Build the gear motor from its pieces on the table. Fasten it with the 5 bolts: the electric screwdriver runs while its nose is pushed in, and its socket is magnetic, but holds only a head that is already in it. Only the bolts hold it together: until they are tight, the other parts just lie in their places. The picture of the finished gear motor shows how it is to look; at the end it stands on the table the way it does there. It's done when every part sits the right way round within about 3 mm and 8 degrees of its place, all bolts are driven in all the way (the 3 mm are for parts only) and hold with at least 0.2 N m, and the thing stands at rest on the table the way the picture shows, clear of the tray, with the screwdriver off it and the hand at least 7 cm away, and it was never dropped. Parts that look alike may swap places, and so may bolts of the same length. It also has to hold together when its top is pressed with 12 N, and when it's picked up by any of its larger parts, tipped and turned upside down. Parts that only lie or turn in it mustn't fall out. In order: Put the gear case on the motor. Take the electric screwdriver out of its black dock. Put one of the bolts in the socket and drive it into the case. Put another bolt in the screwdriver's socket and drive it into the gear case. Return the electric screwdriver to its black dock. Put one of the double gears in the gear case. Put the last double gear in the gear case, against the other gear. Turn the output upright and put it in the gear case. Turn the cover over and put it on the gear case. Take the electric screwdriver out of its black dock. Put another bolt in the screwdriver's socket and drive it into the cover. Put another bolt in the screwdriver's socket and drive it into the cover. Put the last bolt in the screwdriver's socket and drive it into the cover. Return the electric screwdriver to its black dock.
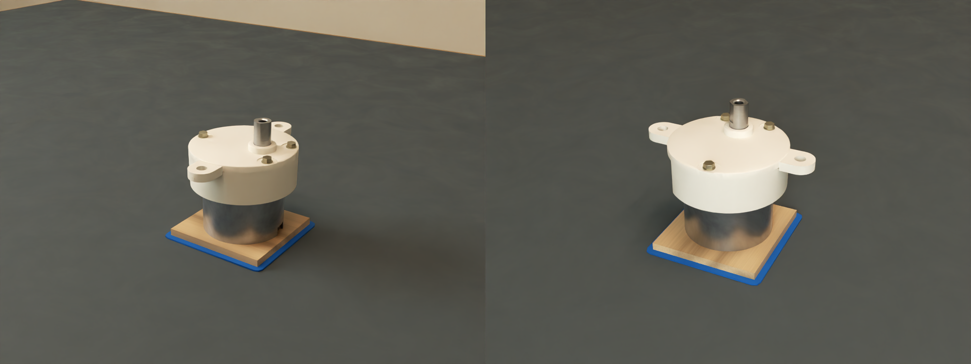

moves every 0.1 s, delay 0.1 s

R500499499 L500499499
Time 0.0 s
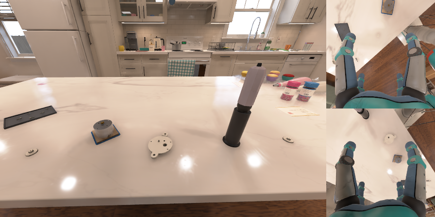C529 R506477328500600500400500497126t500427623i572500623m500572623r428500623e564454298 L416477305500600500600500503126t500573623i573500623m500427623r427500623e368456262 E499529

R500498499 L500498499
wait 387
E501500
E514502
E541506
E575511
E605516
E621518
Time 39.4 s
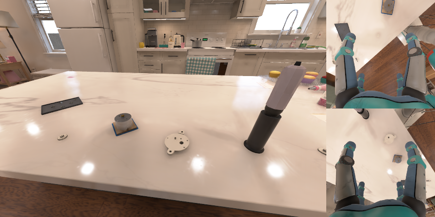C530 R522472325500600500401500511126t500427623i572500623m500572623r428500623e575449286 L429472315500600500599500489126t500573623i573500623m500427623r427500623e376451278 E510530

E619518
E599515
E565510
hold
hold
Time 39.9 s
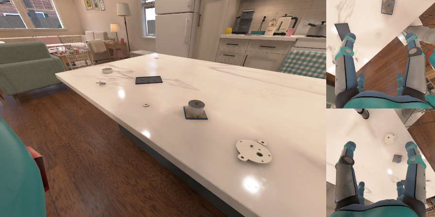C534 R571472303500600500422500563126t500427623i572500623m500572623r428500623e596449242 L488472344500600500578500437126t500573623i573500623m500427623r427500623e424451342 E541535

hold
hold
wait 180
E487500
E460500
E426500
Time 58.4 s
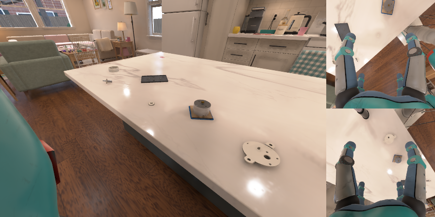C535 R571469300500600500425500566126t500427623i572500623m500572623r428500623e593446238 L490469344500600500575500434126t500573623i573500623m500427623r427500623e425448344 E541535

E396500
E377500
E375500
E389500
E418500
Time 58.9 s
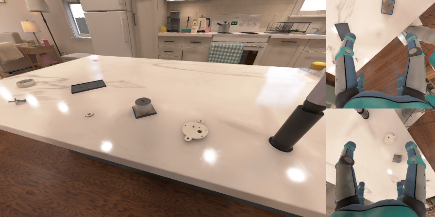C535 R536473322500600500404500528126t500427623i572500623m500572623r428500623e582450275 L444473327500600500596500473126t500573623i573500623m500427623r427500623e385452299 E508535

hold
hold
hold
hold
hold
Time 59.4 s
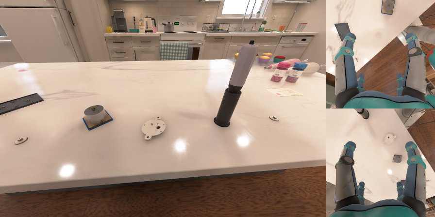C535 R498475329500600500400500491126t500427623i572500623m500572623r428500623e558452302 L410475301500600500600500509126t500573623i573500623m500427623r427500623e365454255 E495535

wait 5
L500498498 B498500503
R496498499500499500500 L497498496500499500500 B493500511
R489498497500497500500 L492498490500497500500 B485500524
R481497495501496500500 L486498482501496500500 B478500537
R477497494501495500500 L482498478501495500500 B471500549
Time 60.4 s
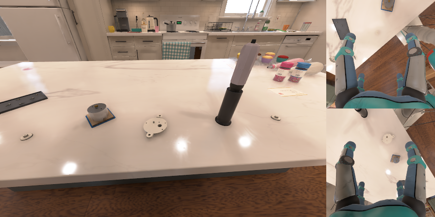C534 R496476326500600499401500486126t500427623i572500623m500572623r428500623e554452299 L409476294500600499599500514126t500573623i573500623m500427623r427500623e365454240 E495535

R475499496500494500500 L480499480500494500500 B464501562
R474498496500495500500 L481498480500495500500 B460502572
R474498496501495500500 L481498480500495500500 B456502585
R473498495501494500500 L481498479500495500500 B453503595
R476498494501495500500 L483498480500495500500 B452504600
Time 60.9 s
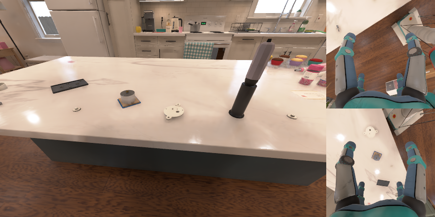C536 R481473325500600500403500476126t500427623i572500623m500572623r428500623e541448297 L398474284500600500597500524126t500573623i573500623m500427623r427500623e359450230 E495535

R482499495500497500500 L487498485500496500500 B453505602
R489499497500498501500 L492498491 B455507600
R495499500 L496499498 B459508599
R501498501 L500499502e501497500 B464509592
R507498502500502500500 L504498507500501500500 B470511583
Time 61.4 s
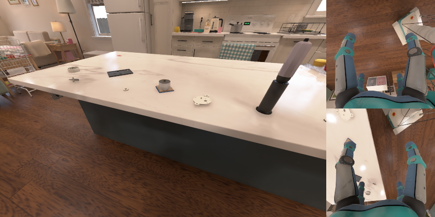C535 R475474320500600500405500470126t500427623i572500623m500572623r428500623e534447290 L395474274500600500595500530126t500573623i573500623m500427623r427500623e361448212 E495535

R513499504500504500500 L508498512500503500500 B477512573
R517500504500504500500 L512499516500504500500 B484513561
R520500506500504500500 L514500519499505500500 B491513549
R522499504500505500500 L516499519499505500500 B499514537
R522499503499506500500 L515499519500505500500 B507515526
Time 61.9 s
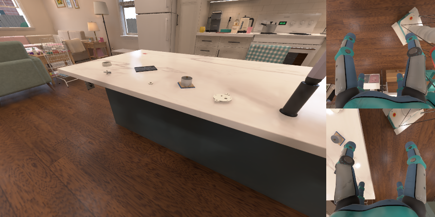C535 R482472328500600501402500479126t500427623i572500623m500572623r428500623e542446298 L398472289500600500598500521126t500573623i573500623m500427623r427500623e359448236 E495535

R520499504499505500500 L513499519500505500500 B515516521
R514499503500504500500e515499504 L510499514500504500500 B522517518
R508499502 L506499509500502500500 B528518522
R499499500 L499499501 B533518531
R490498499500498500500 L492499493501498500500 B539520539
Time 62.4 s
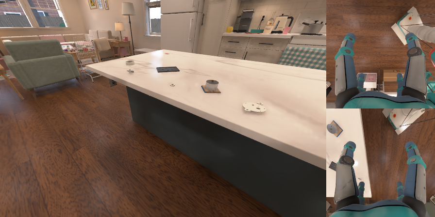C536 R492474329499600501401500487126t500427623i572500623m500572623r428500623e553449301 L405474296500600500599500514126t500573623i573500623m500427623r427500623e364452246 E495535

R485499499500497499500 L489499489500497500500 B543521546
R484499499500496499500 L488499489500497500500 B546523552
R486499498500497500500 L489499490500497500500 B548524556
R489499498500498500500 L491498492 B549526556
R492499499 L494499496500499500500 B548528555
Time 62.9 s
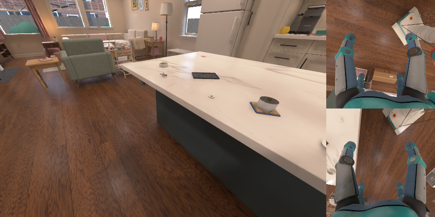C535 R477470329500600500403500477126t500427623i572500623m500572623r428500623e535444306 L394470288500600500597500524126t500573623i573500623m500427623r427500623e357447231 E495535

R495498499 L496499498 B547530552
L498498501500500500500 B544531547
R502498500500501501500 L500498505500502500500 B539533540
R506498500500503501500 L502498507500503500500 B534535533
R508499500500504500500 L503499509500503500500 B528536523
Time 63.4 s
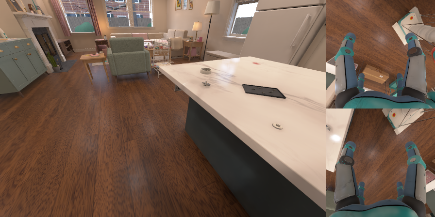C535 R474472329500600500402500479126t500427623i572500623m500572623r428500623e534446304 L390472291500600500598500521126t500573623i573500623m500427623r427500623e354450235 E495535

R510498499500504500500 L506499511500503500500 B521538512
R513497499500504500500 L509498512500504500500 B514539502
R516497499500504500500 L511497513500505500500 B506540491
R518498498500505500500 L512498513500505500500 B500541480
R518498498500505500500 L514498513500505501500 B498541474
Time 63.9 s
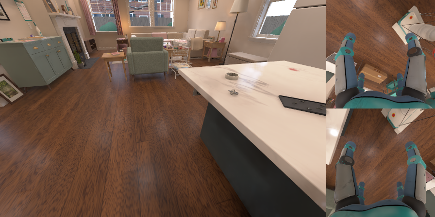C534 R488471332500600500401500489126t500427623i572500623m500572623r428500623e548446303 L400471301500600500599500511126t500573623i573500623m500427623r427500623e363450248 E495535

R515499500500503500500 L512498510 B498540478
R507499499 L505499504501502500500 B500539474
R506498498500502500500 L505499503501502499500e503498504 B501538462
R514498499500504500500 L512499509500503500500 B503538447
R524499501500505500500 L520499515500504500500 B504536442
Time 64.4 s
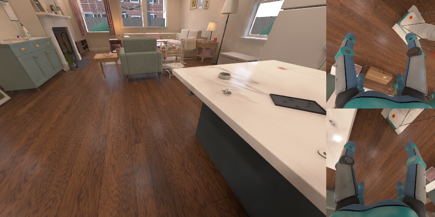C535 R501469332500600500400500501126t500427623i572500623m500572623r428500623e562446304 L411469313500600500600500499126t500573623i573500623m500427623r427500623e370448266 E495535

R521500500500504500500e523500503 L518499514500504500500 B505535431
R520498498500504500500 L518498512500505500500 B507533421
R521498498500504500500 L518498511500504500500 B508531418
R518500500500503500500 L516499510500503500500 B509528411
R517499499500503500500e518499500 L516499508500503500500 B510526404
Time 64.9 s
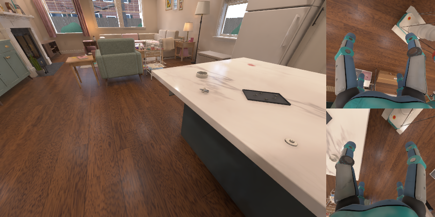C535 R513474330500600500401500510126t500427623i572500623m500572623r428500623e575452300 L421474318500600499600500491126t500573623i573500623m500427623r427500623e378453277 E495535

R517497497500503500500 L516498506501503500500 B512522401
R516498499500502500500 L515498506501503500500 B513519398
R514499499499502500500 L513499505 B514516395
R513498498 L512499503500501500500 B515512394
R512498498500501500500e512498498 L511498502500501500500 B517508394
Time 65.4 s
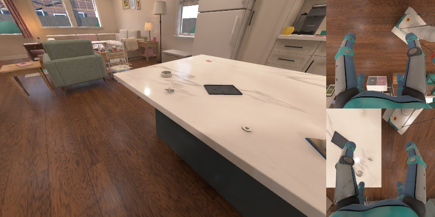C535 R520472328500600500401500517126t500427623i572500623m500572623r428500623e582451297 L428472323500600500599500484126t500573623i573500623m500427623r427500623e382451285 E495535

R510499499 L510498501 B518505395
R507499500 L508498499 B519501397
R505498500 L506498497 B520497400
R504498501500498500500 L504499496500499500500 B520494408
R500499501500497500500 L500499494500497500500 B521491416
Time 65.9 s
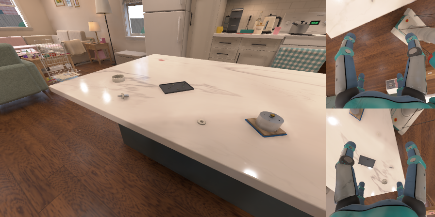C536 R524473328500600500401500513126t500427623i572500623m500572623r428500623e584451301 L432473319500600500599500488126t500573623i573500623m500427623r427500623e384452276 E495535

R495498500500497500500 L496498490500496500500 B521487427
R491499502500496500500 L493498488500496500500 B521484441
R487499503500495499500 L490499487500495500500 B520481449
R489498502501496500500 L492499489500496500500 B518479450
R495498501500497500500 L498499493500497500500 B515476454
